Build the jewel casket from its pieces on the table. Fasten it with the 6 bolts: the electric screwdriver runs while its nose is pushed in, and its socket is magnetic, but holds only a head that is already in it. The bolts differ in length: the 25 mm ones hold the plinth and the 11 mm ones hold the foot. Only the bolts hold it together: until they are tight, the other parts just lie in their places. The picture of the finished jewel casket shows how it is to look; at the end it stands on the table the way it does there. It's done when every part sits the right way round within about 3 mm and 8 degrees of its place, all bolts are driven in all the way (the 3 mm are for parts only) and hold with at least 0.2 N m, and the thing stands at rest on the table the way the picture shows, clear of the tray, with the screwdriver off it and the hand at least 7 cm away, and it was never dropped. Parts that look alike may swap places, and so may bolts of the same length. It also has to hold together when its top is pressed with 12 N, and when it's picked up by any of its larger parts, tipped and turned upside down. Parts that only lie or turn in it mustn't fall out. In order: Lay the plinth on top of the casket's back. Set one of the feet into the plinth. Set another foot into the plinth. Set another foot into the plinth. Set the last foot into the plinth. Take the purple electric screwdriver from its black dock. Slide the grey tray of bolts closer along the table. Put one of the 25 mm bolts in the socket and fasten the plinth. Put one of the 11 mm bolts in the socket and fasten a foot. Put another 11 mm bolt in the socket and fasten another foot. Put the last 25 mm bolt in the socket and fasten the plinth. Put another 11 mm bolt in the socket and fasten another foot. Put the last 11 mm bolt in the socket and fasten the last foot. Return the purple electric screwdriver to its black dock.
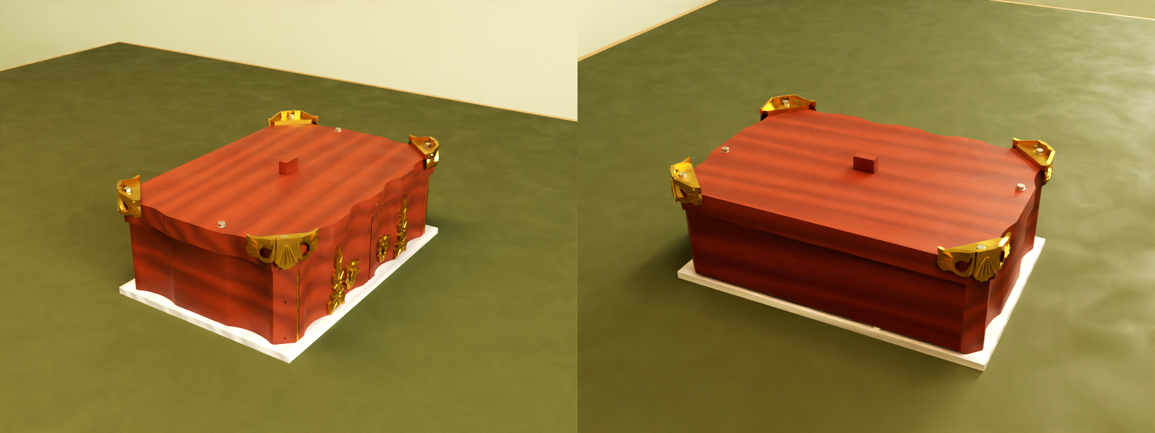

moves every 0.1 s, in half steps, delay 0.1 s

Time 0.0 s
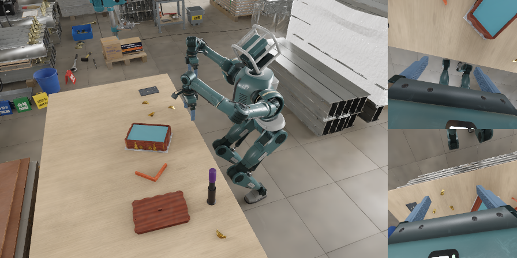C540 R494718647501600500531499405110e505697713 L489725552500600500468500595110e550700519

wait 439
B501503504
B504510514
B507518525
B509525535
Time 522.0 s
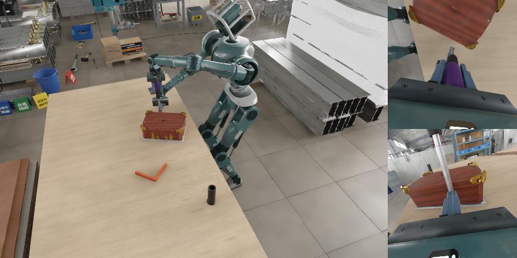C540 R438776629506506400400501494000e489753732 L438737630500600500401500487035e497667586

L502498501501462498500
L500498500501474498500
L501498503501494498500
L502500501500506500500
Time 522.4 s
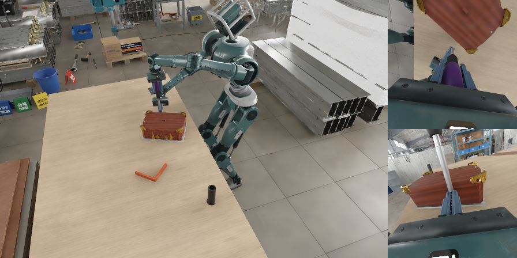C540 R438777629506506400400501494001e489753732 L438737630500600500406500465035e497666586

hold
L500498500501502498500
hold
hold
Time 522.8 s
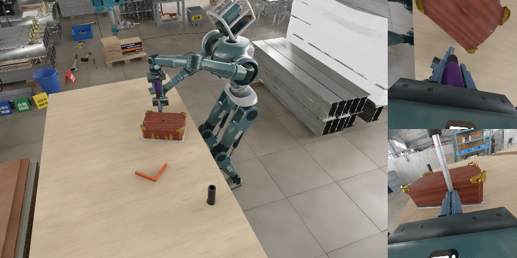C540 R438776629506506400400501494001e489753732 L438737630500600500405500467035e497666586

hold
hold
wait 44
R500500500500500500514
R500500500500500500508
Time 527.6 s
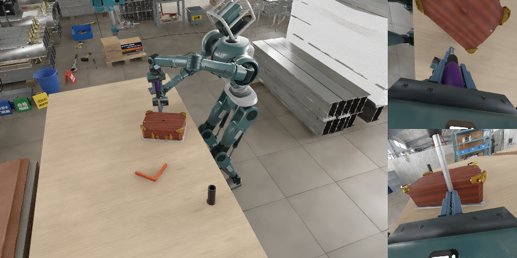C540 R438776629506506400400501494002e489753732 L438737630500600500405500468035e497666587

hold
L500498500
R500500504 L500494500
R499500522 L501476498
R497498546502500501508e501486535 L504454498
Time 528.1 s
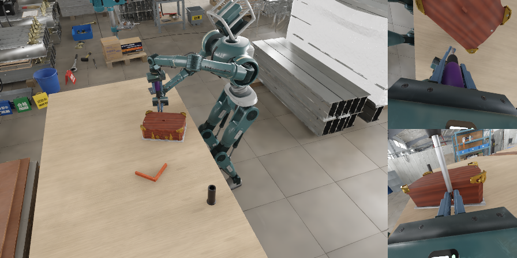C540 R438776630506506400400501494009e489753733 L438737630501600500405501468035e497667587

R496496571511498501500 L520436486
R497494590522494501500 L537432471
R497496602533492503500 L557440452e548444440
R496498604541490505500 L574458443
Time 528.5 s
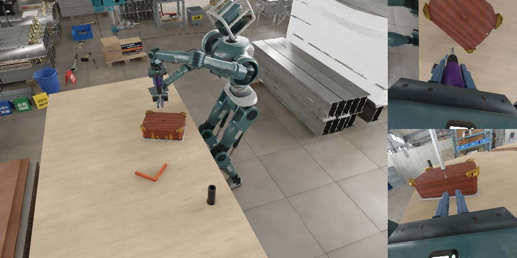C540 R437776644507514401400501493017e488747744 L442726627500600500405500468035e501659582

R495504610547488506500 L582476436
R497506611547488506500 L583488435
R494510612546488508500 L584500433
R494512612548488509500 L583508435e570490429
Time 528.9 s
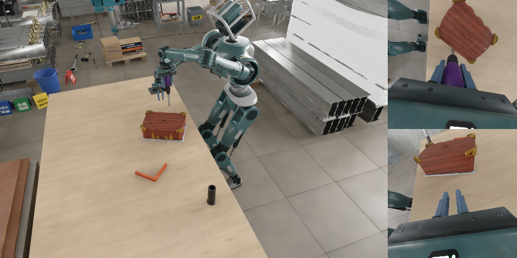C540 R436776667513545412401500485017e486731760 L458720614500600500405500468035e514651565

R492514615549488512500 L577518440
R492514615549488512500 L563524453
R492516620549488512500 L548526465
R492516615548488513500 L533522475
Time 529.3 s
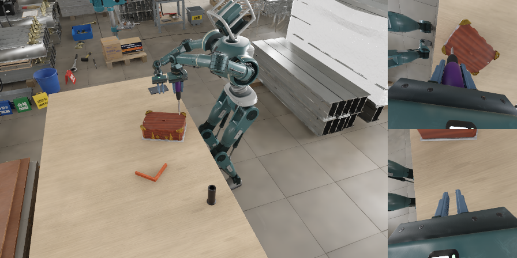C540 R435779691515574434403500477017e486719768 L474723602500600500405500468035e527651552

R492518615547488515500 L517512487
R488520618547488515500
R489522616545490514500
R489524613544490516500
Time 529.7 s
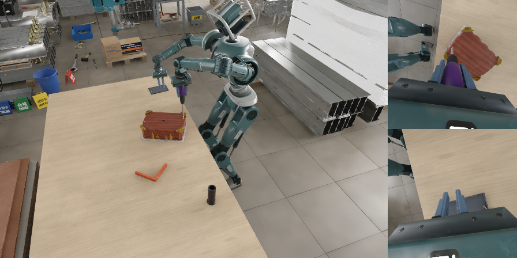C540 R433783715511593464405499469017e489711773 L478726598501600500405501468035e531652548

R491524601538490515500
R491522585530492512500
R494520568525494509500
R496516548517496507500
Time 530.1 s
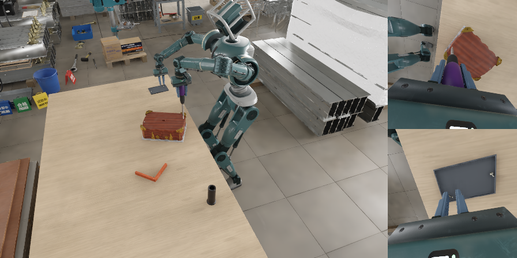C540 R431788737503600491407499462017e492708776 L478726598501600500405501468035e531652548

R498508524509498505500
hold
R500500500
hold
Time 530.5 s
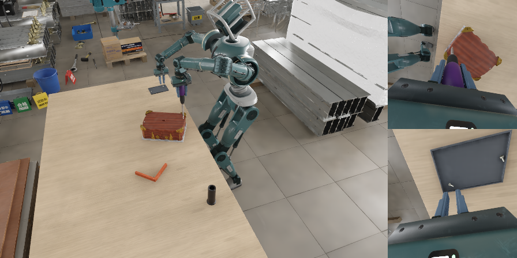C540 R431790743499600499408499460017e493707777 L478726598501600500405501468035e531652548

hold
hold
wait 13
L500500500
L499502502
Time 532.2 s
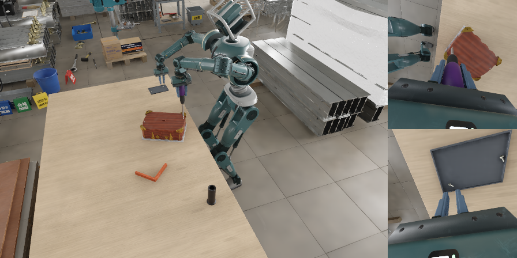C540 R431790743499600499408499460017e493707777 L478726598501600500405501468035e531652548

L498506503
L497508505
L498508503
L499506502
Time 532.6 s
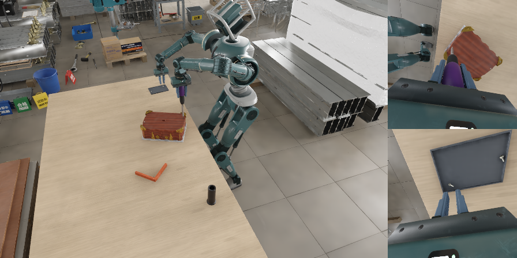C540 R431790743499600499408499460017e493707777 L478728599501600500405501468035e530653548

L500504500
L500502500
L500502500
hold
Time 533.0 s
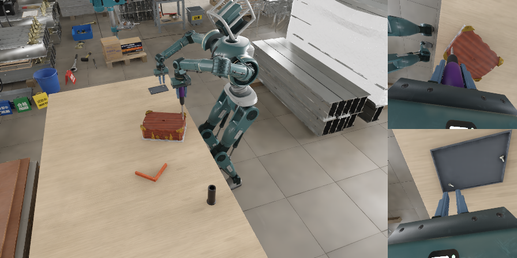C540 R431790743499600499408499460017e493707777 L478729599501600500405501468035e529653549

L500500500
hold
hold
L501498498
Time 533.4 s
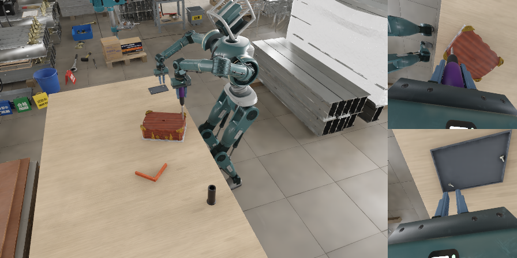C540 R431790743499600499408499460017e493707777 L478730599501600500405501468035e529653549

L503498499
L503498502
L500498504
L498498503
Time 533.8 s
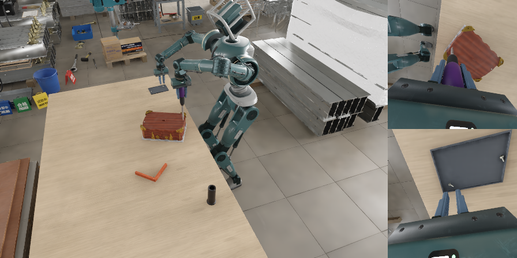C540 R431790743499600499408499460017e493707777 L478730599500600500405500468035e529653548

L497500501
hold
L501502498
L501504498
